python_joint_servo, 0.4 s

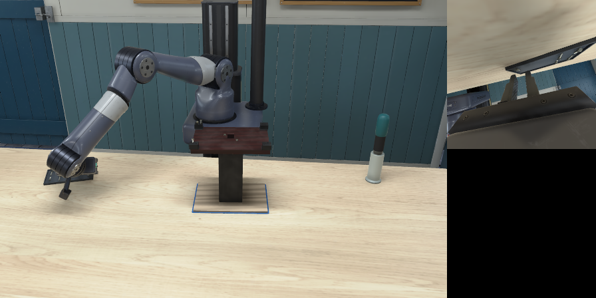R joints 32 80 42 -36 102 -38, 411 -366 30, -81 -18 -56, 22 -97 0, 19. Torso joints 466. Base. Camera 1507 201 649, -90 -10 -43, -11 99 -1
arm.servo_j([0.550, 1.388, 0.730, -0.622, 1.787, -0.658])
arm.gripper.move(0.019)
torso.move(0.466)
base.move(0.000, 0.000, 0.000)

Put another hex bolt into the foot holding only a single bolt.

arm.servo_j([0.551, 1.404, 0.727, -0.622, 1.777, -0.652])
